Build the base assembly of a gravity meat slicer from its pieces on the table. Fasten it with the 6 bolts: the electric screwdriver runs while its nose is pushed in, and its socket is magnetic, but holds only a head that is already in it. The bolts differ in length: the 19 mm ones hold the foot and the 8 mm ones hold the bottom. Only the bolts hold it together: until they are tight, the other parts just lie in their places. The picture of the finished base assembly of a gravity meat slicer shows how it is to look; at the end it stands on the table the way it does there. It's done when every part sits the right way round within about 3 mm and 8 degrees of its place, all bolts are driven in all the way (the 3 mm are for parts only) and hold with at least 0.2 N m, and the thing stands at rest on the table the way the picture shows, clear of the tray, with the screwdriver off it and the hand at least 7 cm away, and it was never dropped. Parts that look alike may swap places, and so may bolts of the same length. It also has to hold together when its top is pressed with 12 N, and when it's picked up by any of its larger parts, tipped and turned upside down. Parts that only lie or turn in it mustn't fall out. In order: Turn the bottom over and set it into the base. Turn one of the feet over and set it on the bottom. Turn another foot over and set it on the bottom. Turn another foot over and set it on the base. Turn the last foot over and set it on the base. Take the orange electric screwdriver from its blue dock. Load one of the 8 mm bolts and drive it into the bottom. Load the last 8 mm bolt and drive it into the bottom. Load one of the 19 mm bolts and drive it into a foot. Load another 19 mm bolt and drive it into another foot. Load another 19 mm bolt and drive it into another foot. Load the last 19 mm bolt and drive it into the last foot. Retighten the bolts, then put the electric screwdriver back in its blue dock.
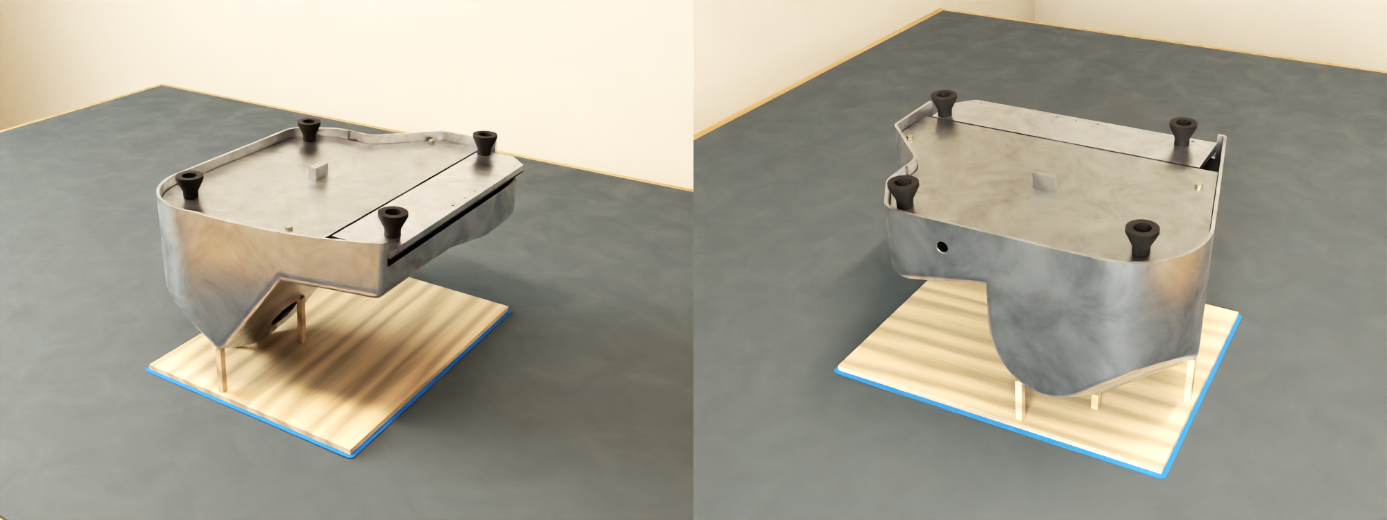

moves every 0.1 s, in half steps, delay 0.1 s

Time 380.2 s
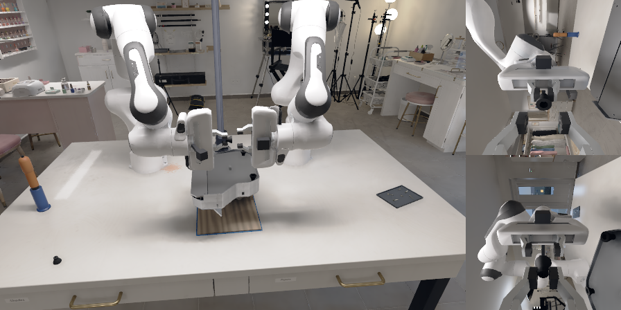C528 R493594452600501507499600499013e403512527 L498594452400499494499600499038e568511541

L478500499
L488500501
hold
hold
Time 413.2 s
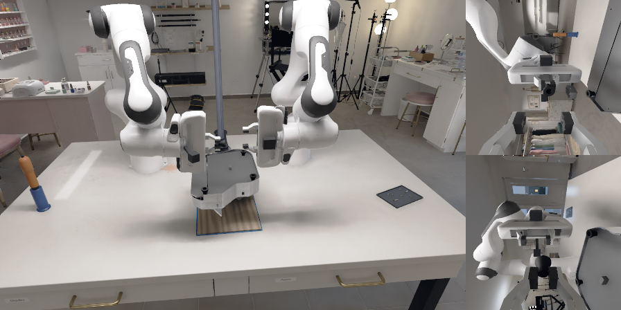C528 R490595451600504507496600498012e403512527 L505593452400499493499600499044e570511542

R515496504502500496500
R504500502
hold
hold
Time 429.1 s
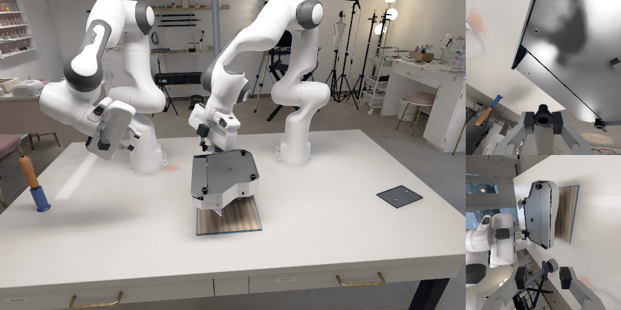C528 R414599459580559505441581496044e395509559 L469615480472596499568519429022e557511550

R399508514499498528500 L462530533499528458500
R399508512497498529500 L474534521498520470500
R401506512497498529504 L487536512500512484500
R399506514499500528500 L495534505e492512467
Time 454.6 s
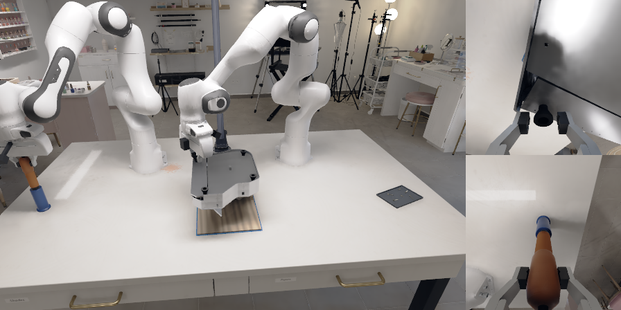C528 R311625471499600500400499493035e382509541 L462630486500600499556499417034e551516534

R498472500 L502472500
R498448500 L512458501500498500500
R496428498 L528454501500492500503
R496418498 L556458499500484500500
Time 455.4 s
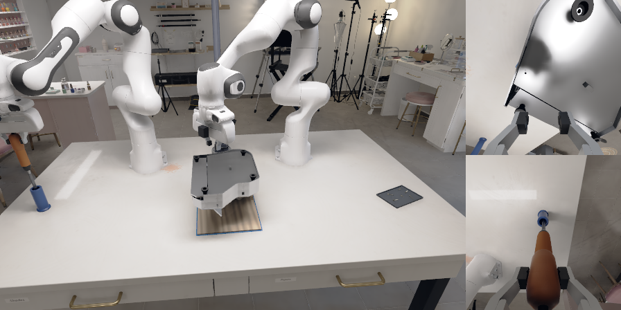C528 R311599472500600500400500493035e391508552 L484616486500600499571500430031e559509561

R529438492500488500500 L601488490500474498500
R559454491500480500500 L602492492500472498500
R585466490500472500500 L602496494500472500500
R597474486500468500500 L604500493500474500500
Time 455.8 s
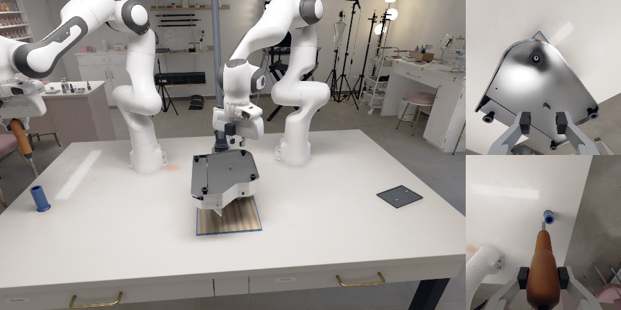C528 R320589470500600500402499482035e395509558 L503614484500600499583500444031e563509572

R595474484500466500500 L606502493502474498503
R595474482500466498500 L606502493502474498500
R595472482500466498500 L606502491500474498494
R597474484500466500500 L604500491500474498500
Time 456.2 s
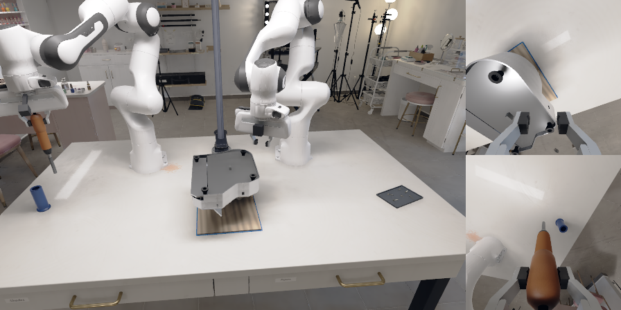C528 R343583467500600500411500454035e402511570 L529615483499600499593501463034e566511584

R597476486500466500500e516510532 L602496492500474498493
R597478484502466498500 L602496494502472498500
R595476482502468498500 L604498493502472498500e486508520
R595474484500468498500 L604498493500474498500
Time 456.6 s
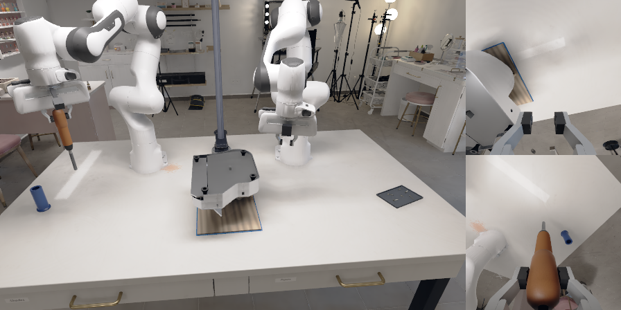C528 R364578464500600501425500433035e404513576 L551614481499600500598501482027e565513590

R593470487500466500500 L602498496500474498500
R595472486500466500500 L600500496500474498500
R599474484500466498500 L602502496500474498497
R599474484500466498500 L602502496502472498500
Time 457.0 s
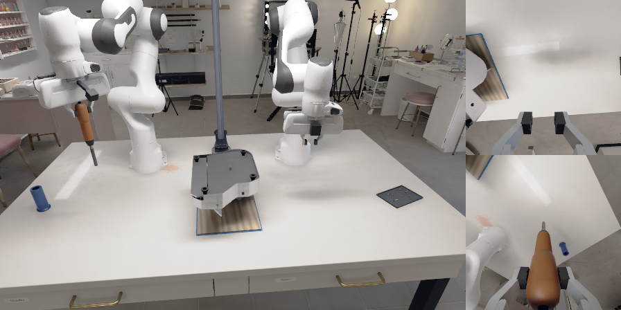C528 R382574461499600500442500418035e403514579 L570614481499600499600501499027e563514591

R595474484500466498500 L602500496502472498496
R595474486500466498500e495496491 L602500496500474498500
R597474484500466498500 L604500495500474498500
R597474484500466500500 L606500497500474498500
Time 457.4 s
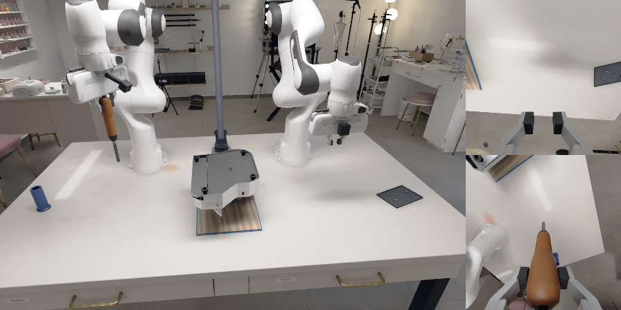C528 R406567458500600500468500405035e400514578 L594613480499600500598501521023e562512584

R595478486502468500500 L606500497500474498500
R595476486500468498500 L606504497500472498500
R595474484500466498500 L606510497502472498503
R595474484500466498500 L604520497502472500500
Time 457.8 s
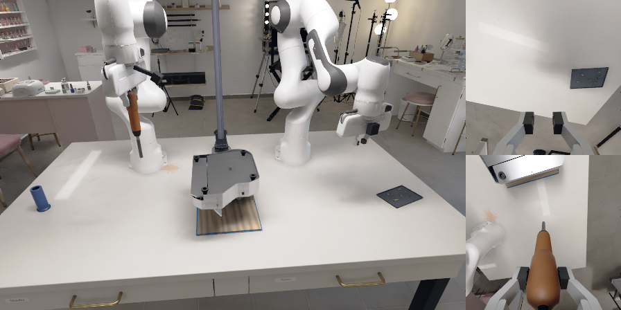C528 R427562455500600500493500400035e399511572 L617614480499600500592501540023e566509574

R597480484500466498500 L600532498500470500497
R597480484500466498500 L597544498500470498500
R597478484500466498500 L590552497500470498493
R595476484500468498500 L584564496500470498500
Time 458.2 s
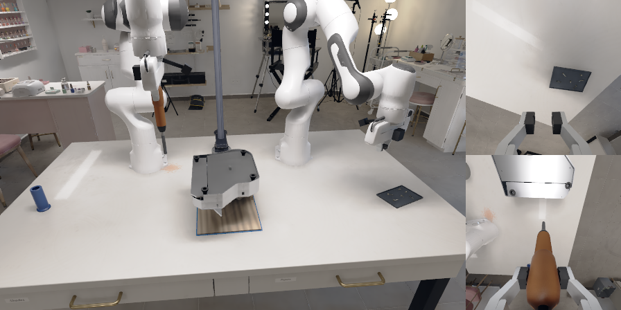C528 R448558452500600501519500402035e399509561 L637622479499600500581501559019e576508560

R595476486500468500500 L580572496500472498500
R597474488500466500500 L570582497502472498500
R598474490500466498500 L564586498500472498500
R597476486502466498500 L558590497500474498500
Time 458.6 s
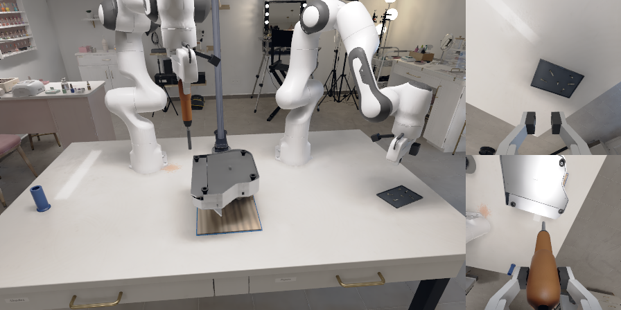C528 R469553450500600501543500410035e402509548 L652639479499600500566501575019e590512544

R597478482502468498500 L556588497500474498497
R589482483500470498500 L550584496500476500500
R577482487500474498500 L544574495500478498500
R557484491500480498500 L534556496500484498500
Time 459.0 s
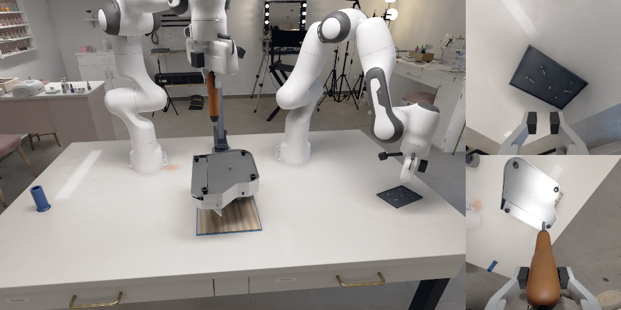C528 R488549447501600501562501422035e407511533 L663656478499600500552500586016e603521530

R537490493500486498500 L524538499500490498500
R520492500 L516520500
R506496501500498500500
R500498500
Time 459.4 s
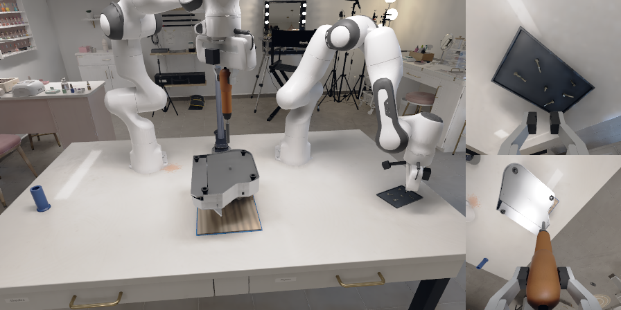C528 R493547446501600501567500426035e410513529 L667661478500600500548500588016e606525527

L498500500500500500500
hold
L500500500
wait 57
L500502500
L500510502500498500500
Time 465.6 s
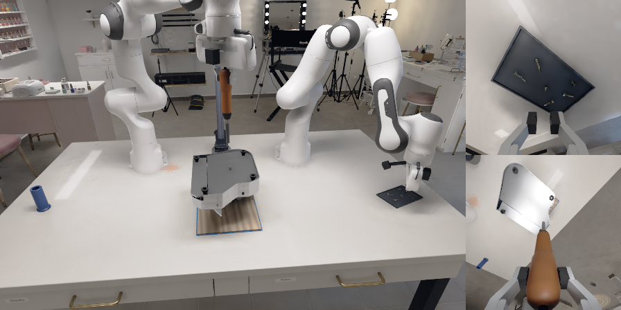C528 R493547446501600501567500426035e410513529 L666661478500600500548500588016e606525527

L502518504500496500503
L502530504500494500500
L502532504500494500500
L502528504500496500495
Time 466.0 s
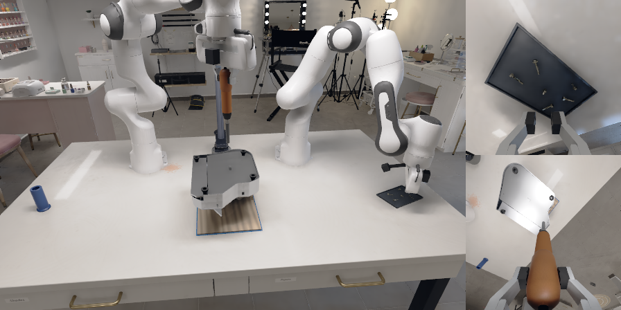C528 R493547446501600501567500426035e410513529 L667664479500600500545500589019e608527525

L502518502
L500518500
L500518500
L500516502
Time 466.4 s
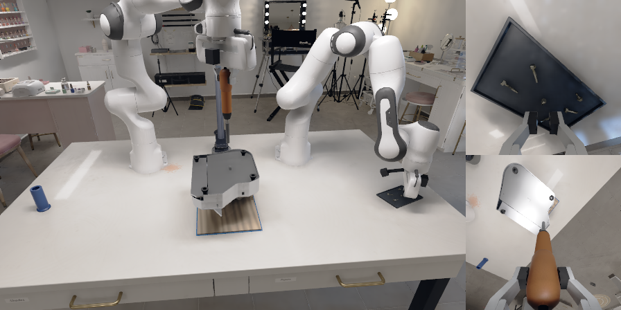C528 R493547446501600501567500426035e410513529 L667670479500600500544500590014e611530523

L500512502
L502506500
L500504500
L500506500
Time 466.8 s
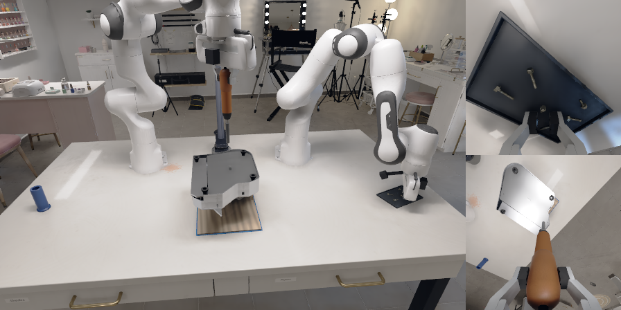C528 R493547446501600501567500426035e410513529 L667672479500600500544500590014e612531522

hold
hold
hold
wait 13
L500500500500498500497
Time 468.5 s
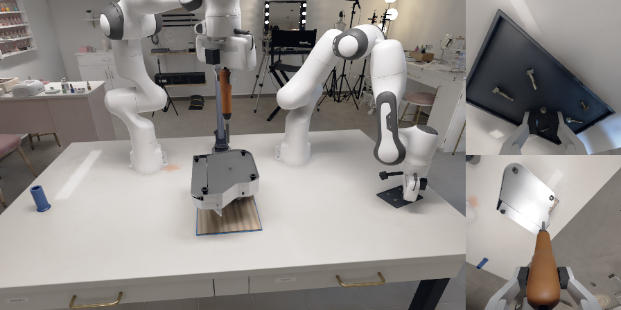C528 R493547446501600501567500426034e410513529 L667673479500600500544500590014e612532521

hold
L500502500500500500497
hold
L500500500500500500497
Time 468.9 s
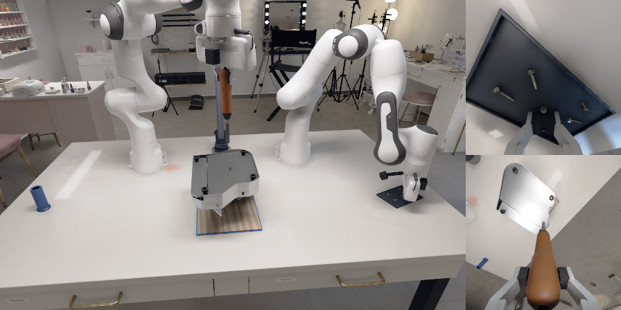C528 R493547446501600501567500426034e410513529 L667673479500600500543500590007e612532521

hold
hold
hold
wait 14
L500492502
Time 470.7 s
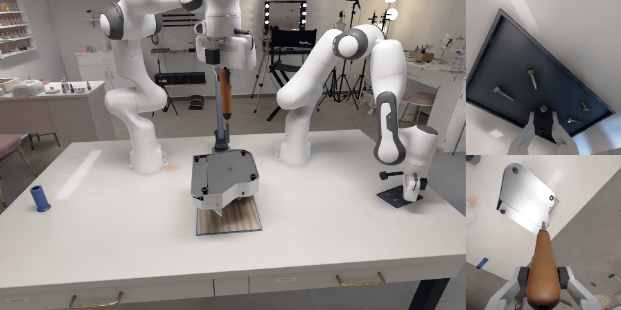C528 R493547446501600501567500426034e410513529 L667673479500600500543500590002e612532521

L500478502
L492464497500500502500e487476524
L479456494500498504500
L457456491499496510500
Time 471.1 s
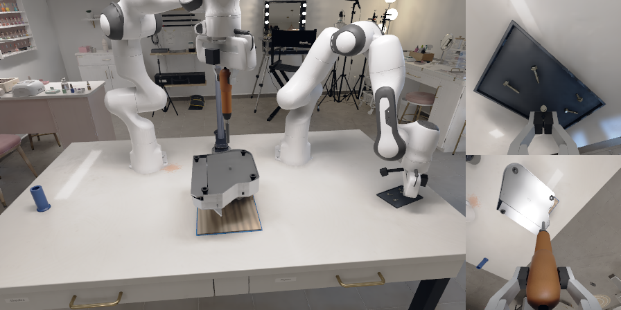C528 R493547446501600501567500426034e410513529 L666667479499600500543501590002e611529524

L428460487498494518500
L411464485500492520500
L405464483501492522500
L403462482501492524500
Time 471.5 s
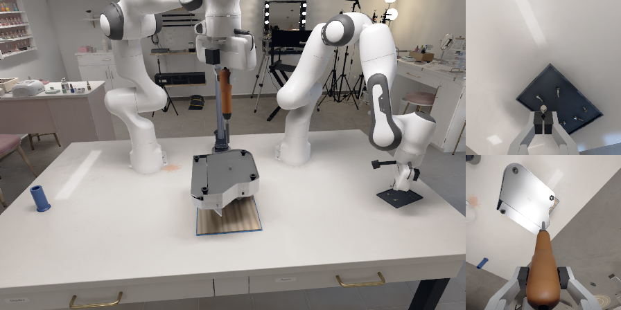C528 R493547446501600501567500426034e410513529 L648658476485599499537507593002e601520531

L405462481501492524500
L405462479501492522500
L405462481501492522500
L407462481501492524500
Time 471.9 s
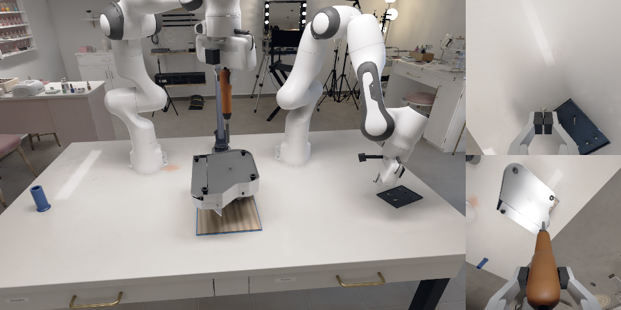C528 R493547446501600501567500426034e410513529 L627650472470595497529512595002e593515536

L407464481503494524500
L409464481503494524500
L409462481503494524500
L407462481503492524500
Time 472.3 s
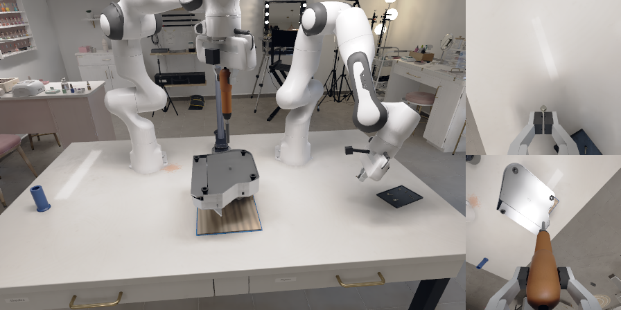C528 R493547446501600501567500426034e410513529 L608642467455589496522515596002e586512541

L403464482503492524500
L403464482503494524500
L403462480503494524500
L405462481503494524500
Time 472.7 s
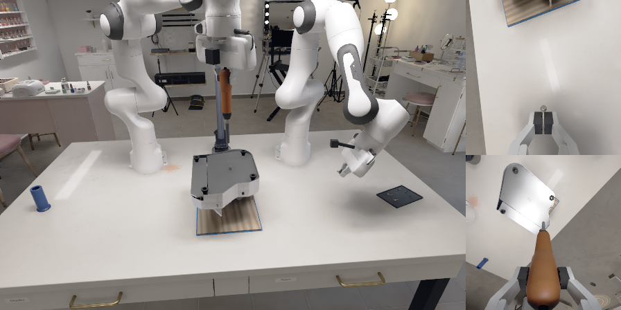C528 R493547446501600501567500426034e410513529 L587634463441581495514516598002e580511544

L409462483503494524500
L410462485505494524500
L407462483505494524500
L405462481505496524500
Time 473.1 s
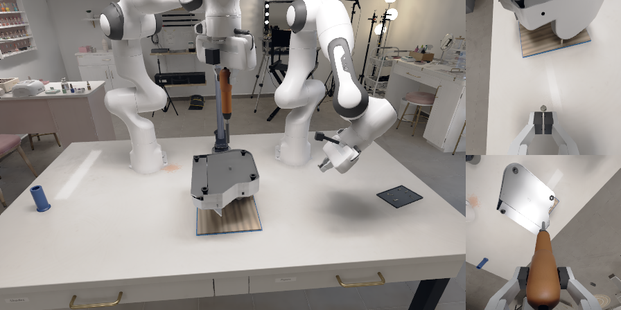C528 R493547446501600501567500426034e410513529 L568626460429570495507514599002e575510547

L405462481505494524500
L407462483505494524500
L408464485505496524500
L409464483505496524500
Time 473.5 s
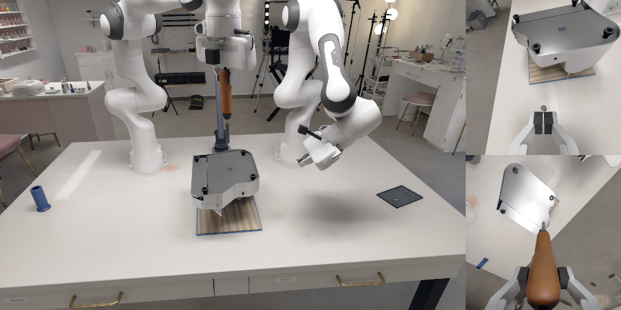C528 R493547446501600501567500426034e410513529 L548618456419558494501511599002e572510548

L405460483505496524500
L405460483505494524500
L405462483505496524500
L405464483505496524500
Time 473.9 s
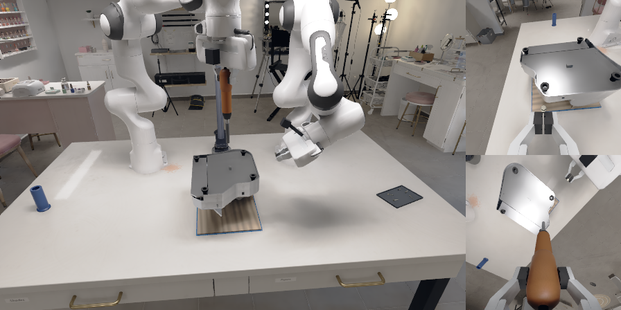C528 R493547446501600501567500426034e410513529 L528610452411545494496507600002e570510547

L407462483505496524500
L407462483505496522500
L407468483507496521500
L410480487506498517500
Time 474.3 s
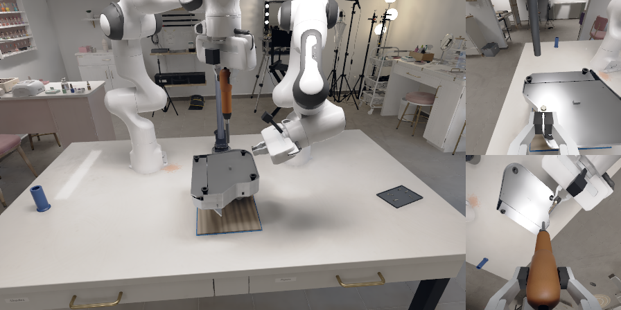C528 R493547446501600501567500426034e410513529 L508602449405530493493502600002e568511544

L420496490
L437506494
L457508495
L477506495
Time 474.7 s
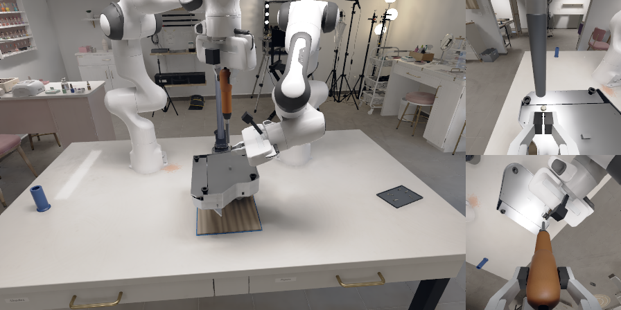C528 R493547446501600501567500426034e410513529 L494602447404527493493500600002e567512539

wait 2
L500500500
hold
L500500500500500502500
hold
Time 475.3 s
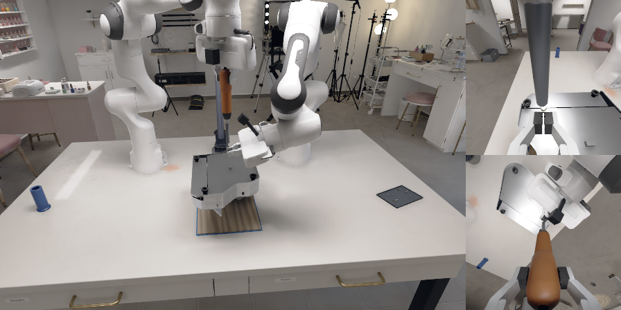C528 R493547446501600501567500426034e410513529 L493603447404527493493501600002e567512538

L500500500500500500497
L500500500
hold
hold
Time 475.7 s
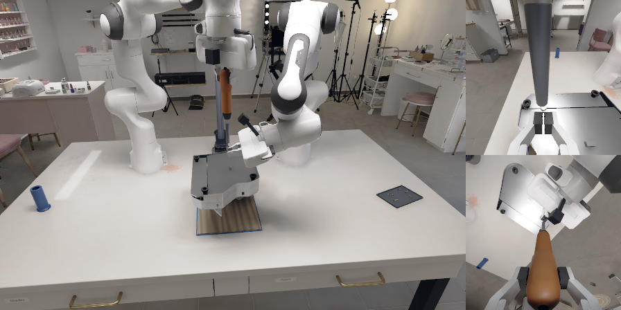C528 R493547446501600501567500426034e410513529 L493603447404526493493500600002e567512538

hold
hold
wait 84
R498500500
R496504500
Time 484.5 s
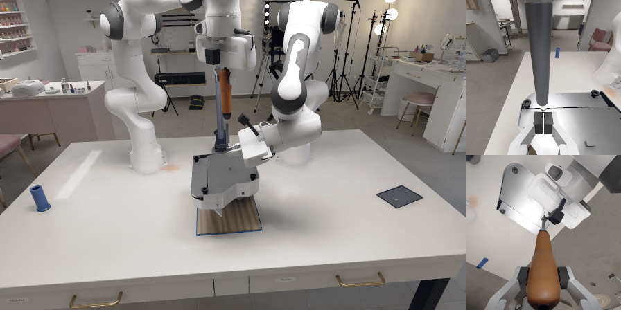C528 R493547446501600501567500426034e409513529 L493603447404526493493500600001e567512538

R496510500
R498514502
R498512502
R498508500
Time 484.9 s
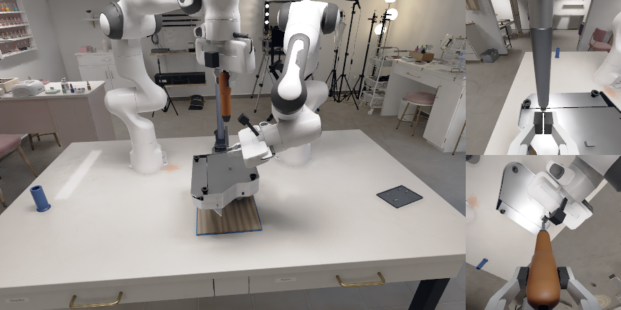C528 R493550447501600501567500426034e409512530 L493603447404526493493500600001e567512538

R498504500
R500502500
R500500500
R500502500
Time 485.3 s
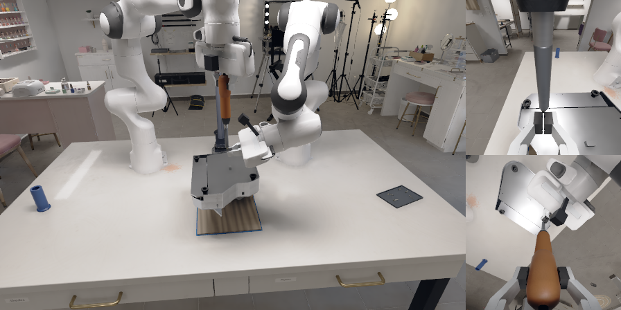C528 R492551447501600501567500426034e409512531 L493603447404526493493500600001e567512538

L500498500
hold
hold
hold
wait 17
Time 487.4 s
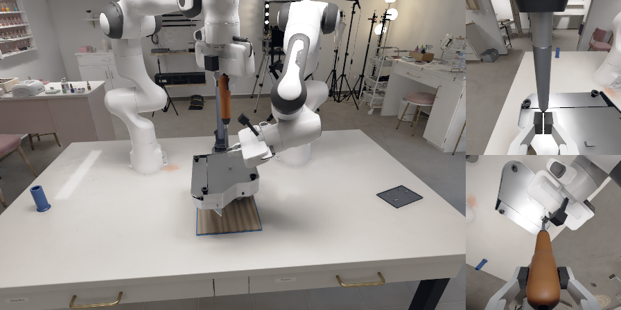C528 R492551446501600501567500426034e409512531 L493603447404526493493500600001e567512538

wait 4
R502502502
R504502502
R504502502
hold
hold
R500500500502504500500
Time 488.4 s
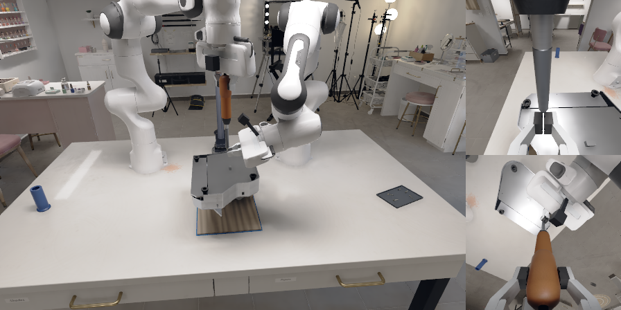C528 R493552447501600501567500426034e409512531 L493603447404526493493500600001e567512538

R500502500502520500500
R498502500500538500500
R498502502500550500500
R498500500500556500500
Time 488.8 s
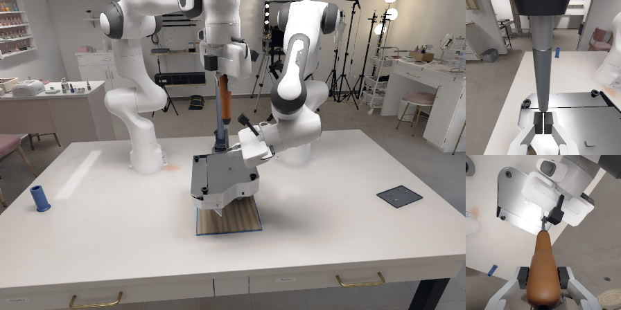C528 R493552447501600501547500412034e409512531 L493603447404526493493500600001e567512538

R500502500502558500500
R500498500502558500500
R500500502500558500500
R498500502500558498500
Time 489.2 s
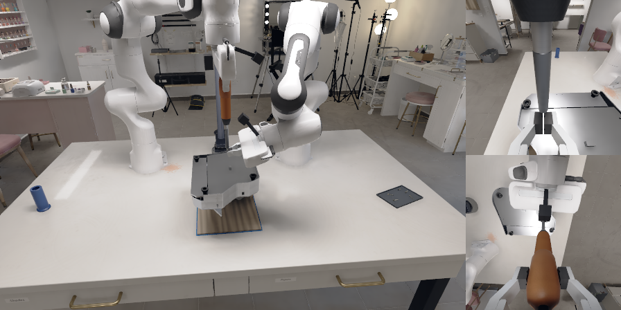C528 R492552447501600500503500400034e409512532 L493603447404526493493500600001e567512538

R498500500500558498500
R500500500502558500500
R500500500500558500500
R500500502500552500500
